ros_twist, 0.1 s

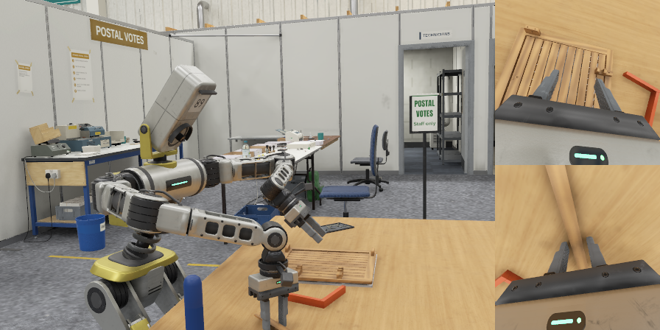R 544 -197 18, -1 -1 -100, -45 -89 1, 35. L 463 244 115, 68 19 -71, 27 -96 0, 68. Base. Camera 1131 -1208 529, -53 84 -12, 85 53 -4

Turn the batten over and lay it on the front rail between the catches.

right_twist: {linear: {x: -0.003, y: -0.004, z: 0.002}, angular: {x: 0.03, y: -0.03, z: 0.00}}
right_gripper: {position: 0.000}
left_twist: {linear: {x: 0.000, y: 0.000, z: 0.000}, angular: {x: 0.00, y: 0.00, z: 0.00}}
left_gripper: {position: 0.068}
cmd_vel: {linear: {x: 0.000, y: 0.000}, angular: {z: 0.00}}
